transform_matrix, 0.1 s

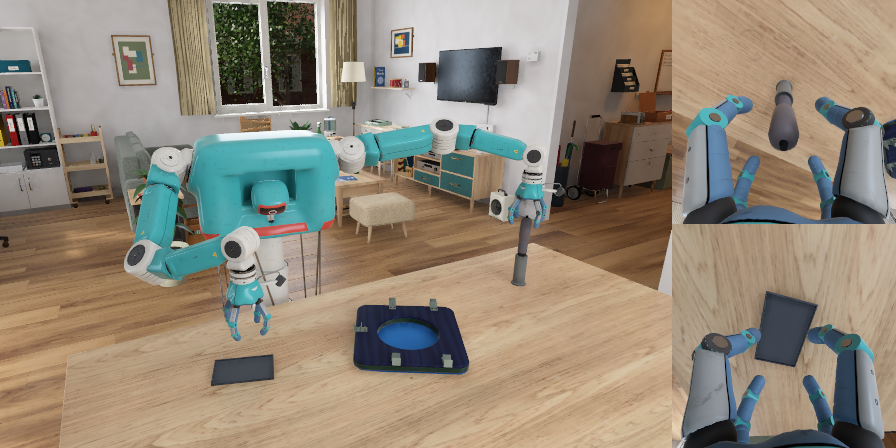R 455 -129 120, 0 0 -100, 77 -64 0, 69, tips 0 -42 123, 42 0 123, 0 41 123, -41 0 123. L 273 804 230, -2 0 -100, 100 -8 -2, 89, tips 0 51 123, 52 0 123, 0 -51 123, -51 0 123. Base. Camera 1447 -210 703, -91 28 -32, 30 95 -2
right matrix: 0.643 0.766 0.000 0.455 0.766 -0.643 -0.005 -0.129 -0.004 0.003 -1.000 0.120; gripper: 0.069; thumb: 0.000 -0.042 0.123; index: 0.042 0.000 0.123; middle: 0.000 0.041 0.123; ring: -0.041 0.000 0.123
left matrix: 0.084 0.996 -0.017 0.273 0.996 -0.085 -0.004 0.804 -0.005 -0.016 -1.000 0.230; gripper: 0.089; thumb: 0.000 0.051 0.123; index: 0.052 0.000 0.123; middle: 0.000 -0.051 0.123; ring: -0.051 0.000 0.123
base: 0.000 0.000 0.000

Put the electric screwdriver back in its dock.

right gripper: 0.070; thumb: 0.000 -0.041 0.123
left matrix: 0.085 0.996 -0.018 0.273 0.996 -0.085 -0.005 0.804 -0.007 -0.017 -1.000 0.261; gripper: 0.090; thumb: 0.000 0.052 0.123; middle: 0.000 -0.052 0.123; ring: -0.052 0.000 0.123
